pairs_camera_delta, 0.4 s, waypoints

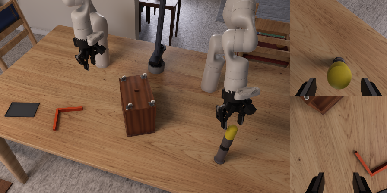R -251 -153 1124, 0 70 72, -48 63 -61, 40. L 324 95 922, 10 87 48, -94 24 -25, 62. Camera 967, 1 -70 -71

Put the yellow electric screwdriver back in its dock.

R: position x=+0 y=+0 z=+0 grip=-1 | L: position x=-3 y=-26 z=-14 rotation rx=+0.5 ry=+0.0 rz=+0.0
